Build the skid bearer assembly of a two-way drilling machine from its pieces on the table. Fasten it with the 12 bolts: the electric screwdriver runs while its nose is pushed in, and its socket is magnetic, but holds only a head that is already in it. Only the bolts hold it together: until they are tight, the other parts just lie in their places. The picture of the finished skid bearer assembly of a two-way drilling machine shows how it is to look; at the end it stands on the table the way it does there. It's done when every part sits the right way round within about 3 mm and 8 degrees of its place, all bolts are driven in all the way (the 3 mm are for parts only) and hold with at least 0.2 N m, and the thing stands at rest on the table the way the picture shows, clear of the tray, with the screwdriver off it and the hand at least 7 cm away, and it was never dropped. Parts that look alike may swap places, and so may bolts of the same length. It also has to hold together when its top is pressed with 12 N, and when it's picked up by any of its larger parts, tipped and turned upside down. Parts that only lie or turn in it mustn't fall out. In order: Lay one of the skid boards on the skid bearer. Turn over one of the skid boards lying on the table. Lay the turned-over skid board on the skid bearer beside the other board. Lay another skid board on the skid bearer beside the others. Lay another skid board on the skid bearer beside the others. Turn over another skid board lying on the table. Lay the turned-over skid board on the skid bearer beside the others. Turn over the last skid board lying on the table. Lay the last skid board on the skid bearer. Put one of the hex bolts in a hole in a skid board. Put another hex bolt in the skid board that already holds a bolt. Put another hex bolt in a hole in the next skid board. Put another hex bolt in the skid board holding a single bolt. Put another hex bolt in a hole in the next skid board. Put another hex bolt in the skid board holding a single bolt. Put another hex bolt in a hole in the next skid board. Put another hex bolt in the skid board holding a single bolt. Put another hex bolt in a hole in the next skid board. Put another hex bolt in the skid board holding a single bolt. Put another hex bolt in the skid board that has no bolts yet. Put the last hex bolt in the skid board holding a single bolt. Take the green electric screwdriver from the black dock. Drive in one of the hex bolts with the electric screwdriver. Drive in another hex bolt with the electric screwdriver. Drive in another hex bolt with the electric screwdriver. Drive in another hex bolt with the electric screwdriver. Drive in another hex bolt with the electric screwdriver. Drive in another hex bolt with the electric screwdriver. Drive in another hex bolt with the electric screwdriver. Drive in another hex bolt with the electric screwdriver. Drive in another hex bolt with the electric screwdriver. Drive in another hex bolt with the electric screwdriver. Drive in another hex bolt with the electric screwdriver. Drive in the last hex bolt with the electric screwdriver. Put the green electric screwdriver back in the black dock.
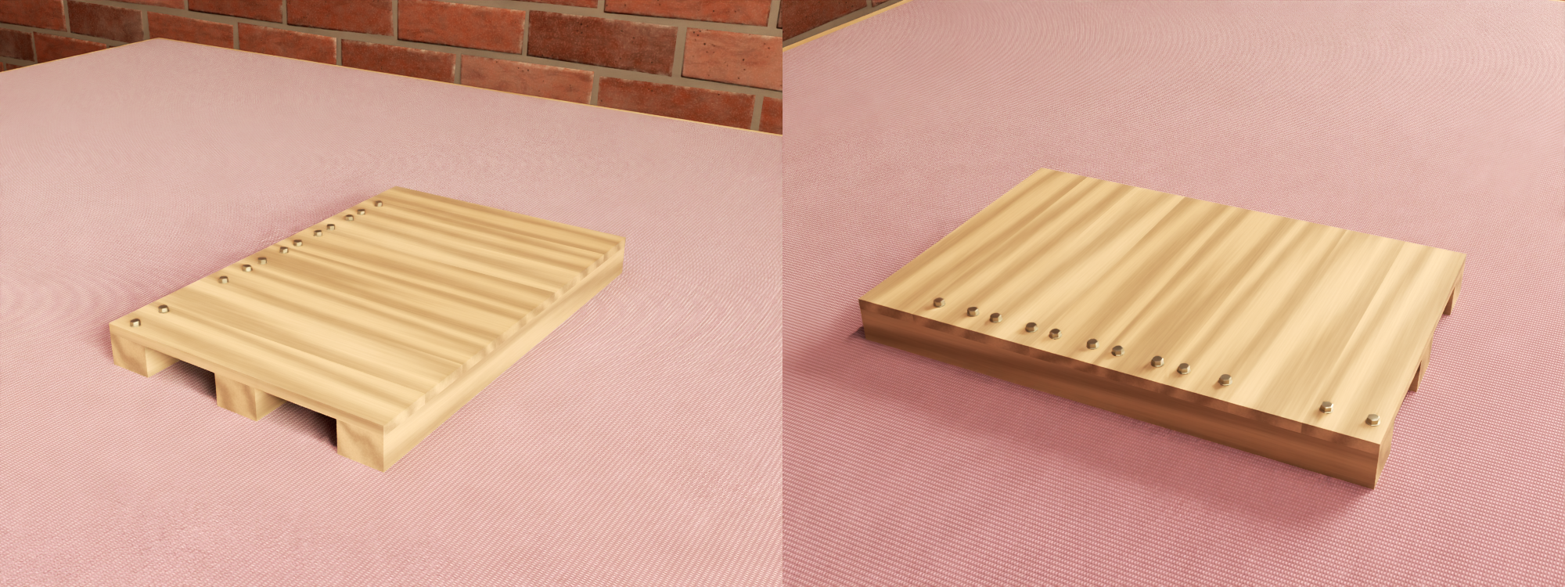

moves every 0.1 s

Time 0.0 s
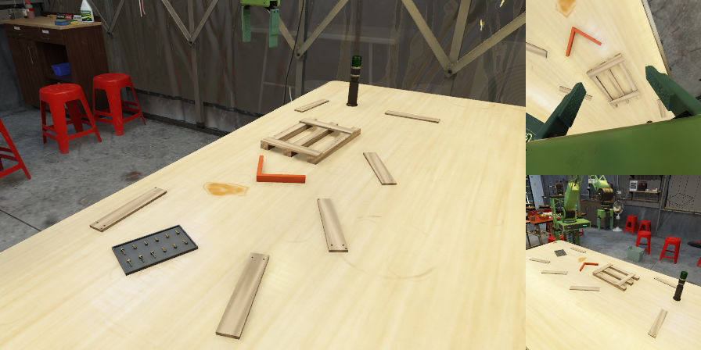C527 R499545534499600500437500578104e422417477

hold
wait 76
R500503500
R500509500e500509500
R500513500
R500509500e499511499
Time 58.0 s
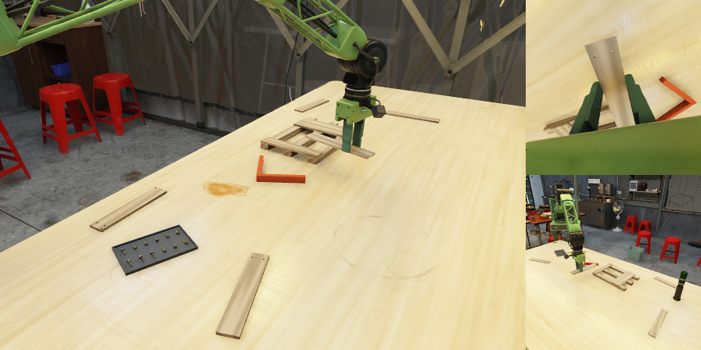C527 R561609496499600501428500430038e467492451

B526526528
B534533537
B538535539
B537531536
B530524528
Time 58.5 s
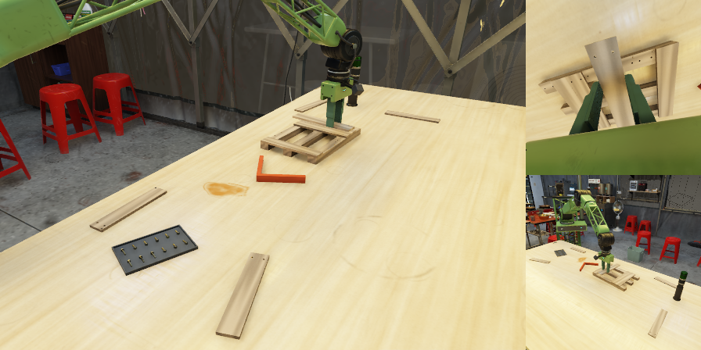C527 R556609547499600500438500422038e469492491

B517514517
hold
hold
hold
hold
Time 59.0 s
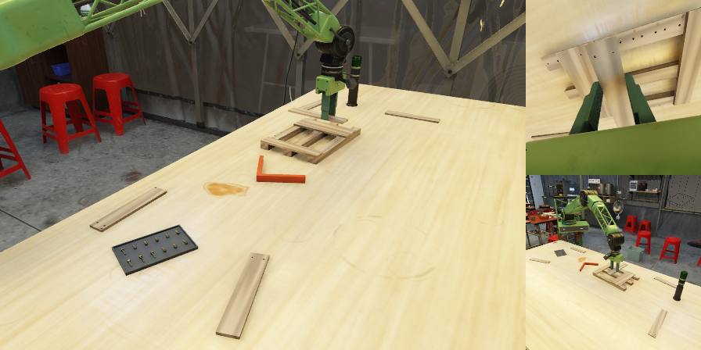C527 R555609558499600501440500420038e469492499

R500500501
hold
hold
hold
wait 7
R500502500
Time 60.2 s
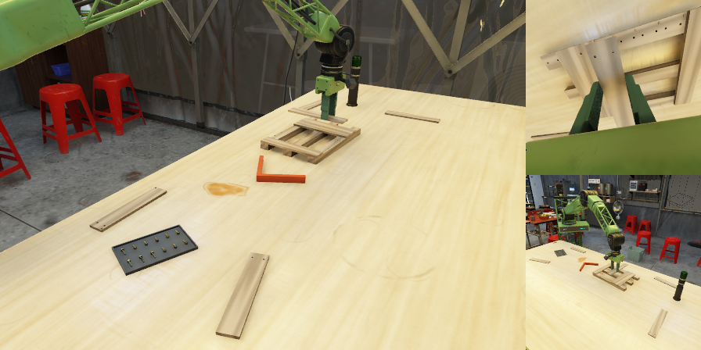C527 R555609559499600500440500420038e469492500

R500510499
R500518499
R500521499
R500520499
R501517500
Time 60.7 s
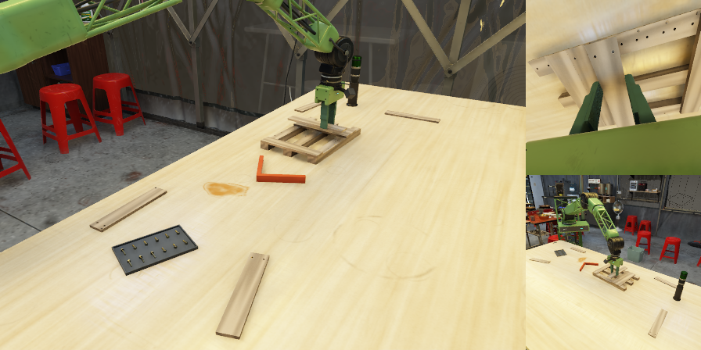C527 R555617558499600500440500420038e471497500

R501513500
R500506500
hold
R500500500
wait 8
R500501500
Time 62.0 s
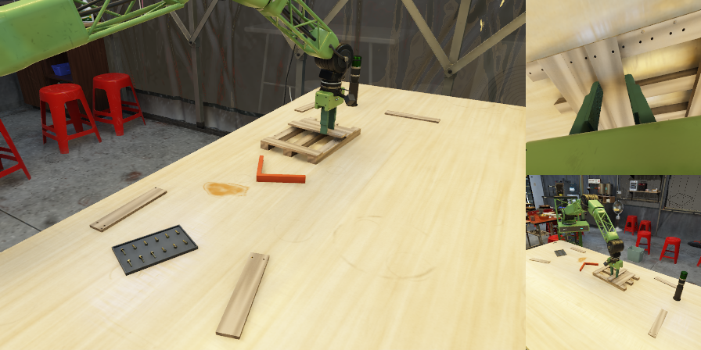C527 R555621558499600501440500420038e472499501

R499503500
R499504500
R500504500
R500503500
R500503500
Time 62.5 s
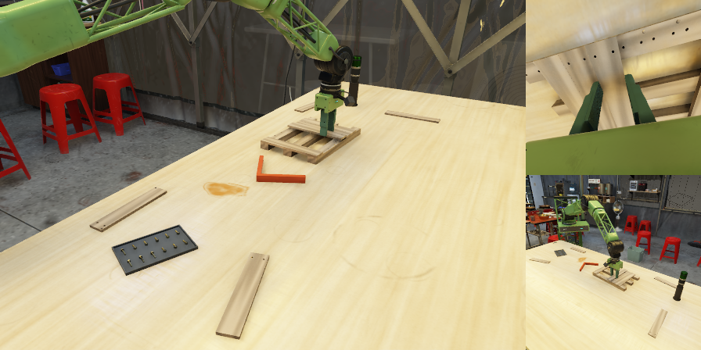C527 R555622558499600500440500420038e472500501

R500503500
R500504500
R500500500
hold
R500500500
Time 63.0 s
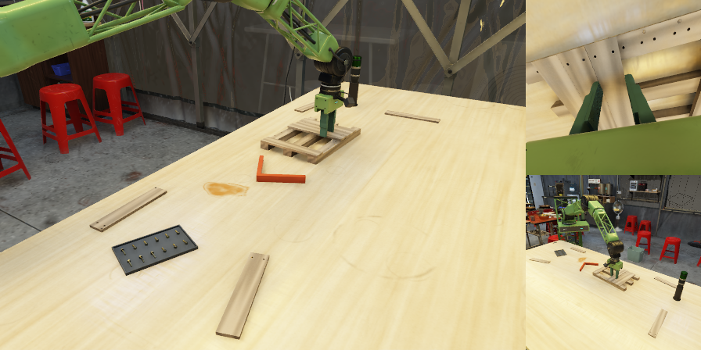C527 R555623558499600501440500420037e472501501

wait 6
R501500501
R501500502
hold
hold
hold
hold
hold
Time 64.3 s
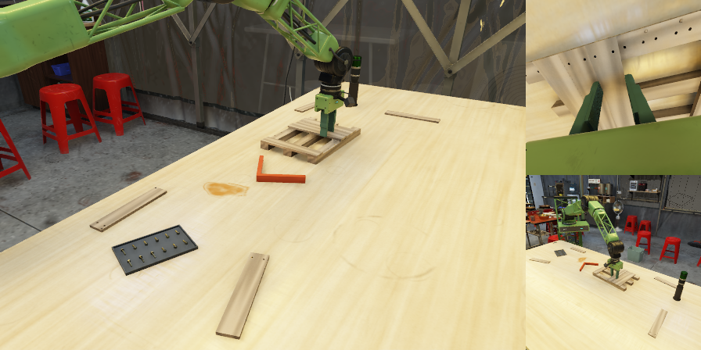C527 R555623558499600500440500420038e472501501

R501500500500500500515
R501500500500500500508
R500500500
hold
hold
hold
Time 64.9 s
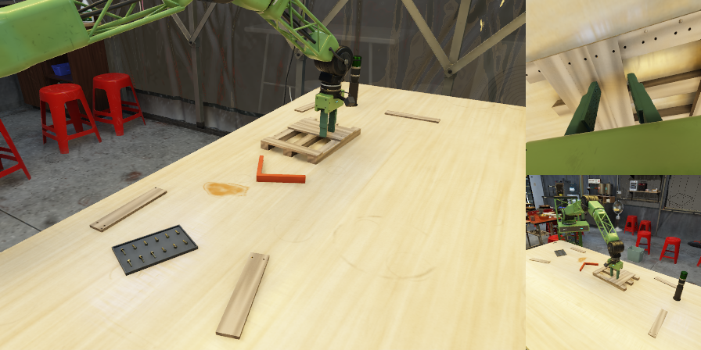C527 R555623558500600500440500420046e472501501

R500499500
R500498500
R500496500
R500492500
R500490500
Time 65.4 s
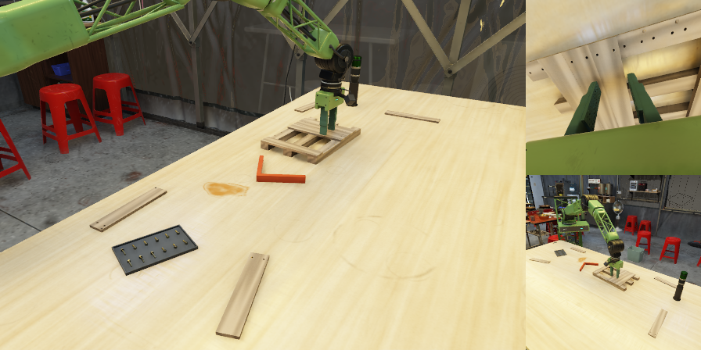C527 R555620559499600500440500420046e472500501

R500493500
hold
hold
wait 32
R500496500500500500517
R499485497500502500500
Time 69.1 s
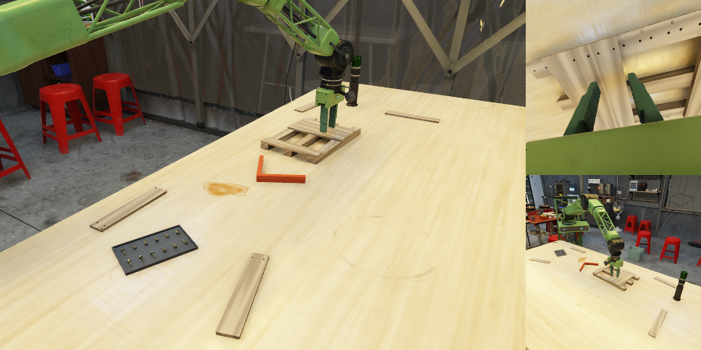C527 R555619559499600500440500420047e471498501

R496479490500508501500
R491483478499519501500
R488493468498528502500
R487496463498531502500
R488497462498532502500
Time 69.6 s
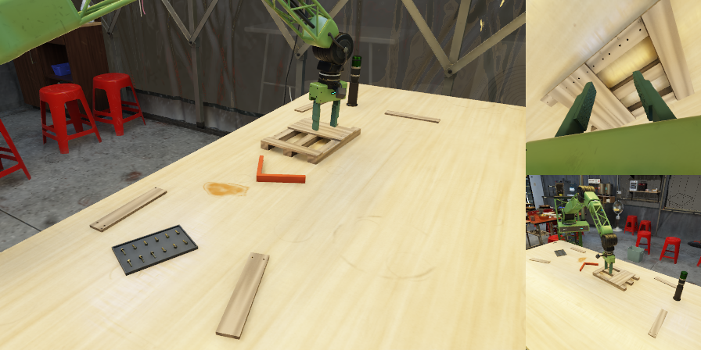C527 R550612544497600499412497453063e470485494

R487497463498532501500
R487498463498532501500
R487498462498532501500
R488498463498531501500
R488498464498531501500
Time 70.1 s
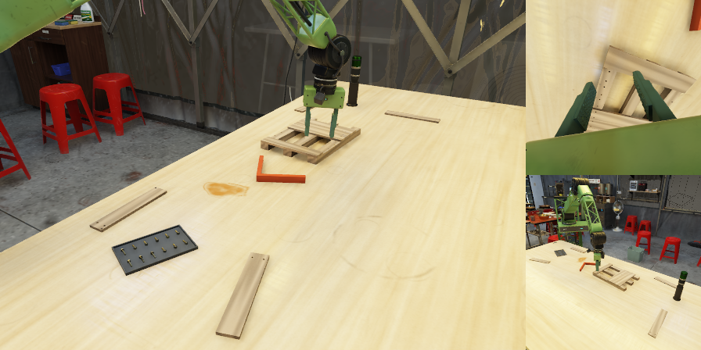C527 R543611524495600498401495510063e469472484

R488498464498532501500
R488498464498532500500
R488498464498532500500
R488497463498532500500
R488498464498531500500
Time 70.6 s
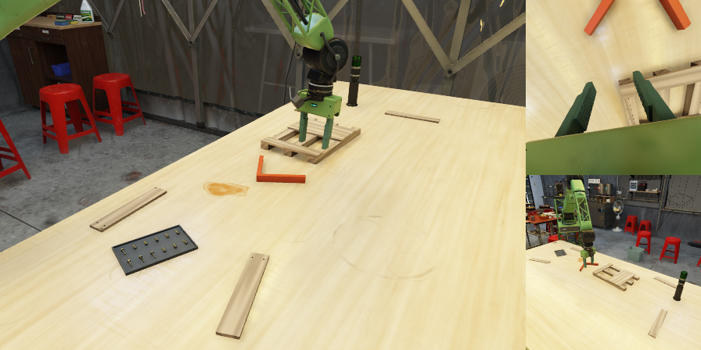C527 R536610504494600498424497565063e469462473

R488498465498531500500
R488499465498532500500
R488499464498532500500
R488497464498531499500
R488497465498531499500
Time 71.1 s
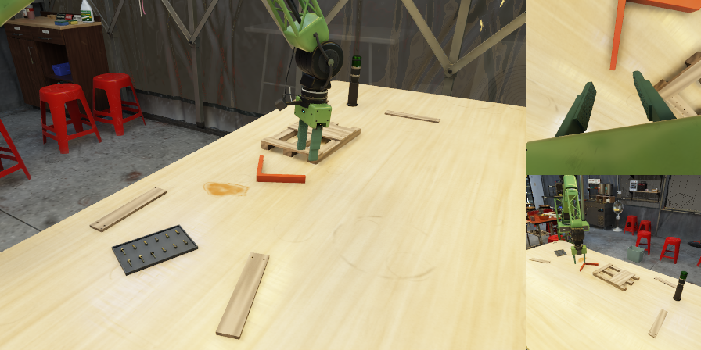C527 R529609484494600498473500596063e468454462

R488498465498532500500
R489498466498532500500
R489498466498532499500
R488498466499532499500
R488498464499532499500
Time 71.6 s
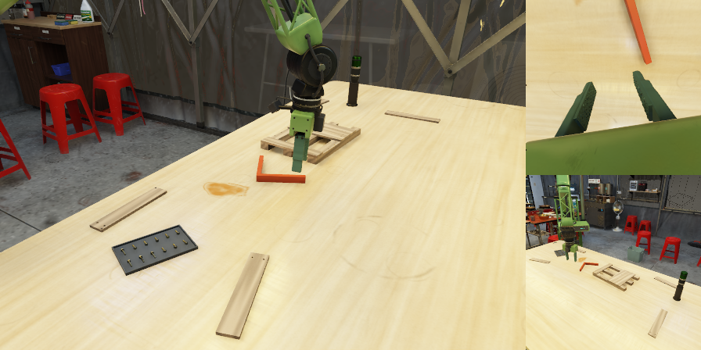C527 R522607466494600499533503594063e467447450

R488498464498531499500
R488498465498531499500
R489498466499532499500
R489498466499532499500
R489498466499531499500
